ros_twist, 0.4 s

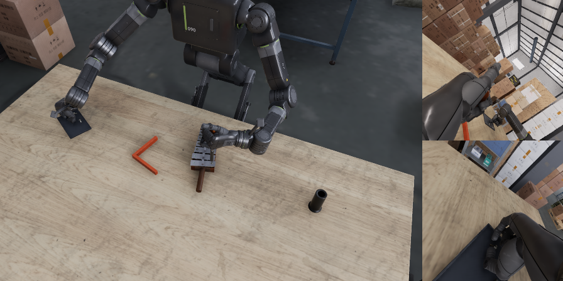R 494 -460 0, -1 -9 -100, -20 -98 9, 6, tips 18 31 106, 19 61 108, 7 44 69, -10 42 60, -22 41 55. L 464 174 234, -25 -95 19, -97 23 -11, 0, tips 69 -94 79, 22 -33 69, 5 -29 61, -12 -28 58, -29 -50 72. Base. Camera 1167 517 1083, -58 -25 -77, -40 91 1

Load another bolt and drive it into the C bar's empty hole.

right_twist: {linear: {x: 0.000, y: -0.001, z: 0.007}, angular: {x: 0.00, y: 0.00, z: 0.00}}
right_gripper: {position: 0.007}
right_thumb: {thumb_x: 0.000, thumb_y: 0.000, thumb_z: 0.000}
right_index: {index_x: 0.000, index_y: 0.000, index_z: 0.000}
right_middle: {middle_x: -0.003, middle_y: -0.002, middle_z: 0.008}
right_ring: {ring_x: 0.000, ring_y: 0.002, ring_z: 0.001}
right_little: {little_x: 0.000, little_y: 0.002, little_z: 0.003}
left_twist: {linear: {x: 0.000, y: 0.000, z: 0.000}, angular: {x: 0.00, y: 0.00, z: 0.00}}
left_gripper: {position: 0.000}
left_thumb: {thumb_x: 0.000, thumb_y: 0.000, thumb_z: 0.000}
left_index: {index_x: 0.000, index_y: 0.000, index_z: 0.000}
left_middle: {middle_x: 0.000, middle_y: 0.000, middle_z: 0.000}
left_ring: {ring_x: 0.000, ring_y: 0.000, ring_z: 0.000}
left_little: {little_x: 0.000, little_y: 0.000, little_z: 0.000}
cmd_vel: {linear: {x: 0.000, y: 0.000}, angular: {z: 0.000}}
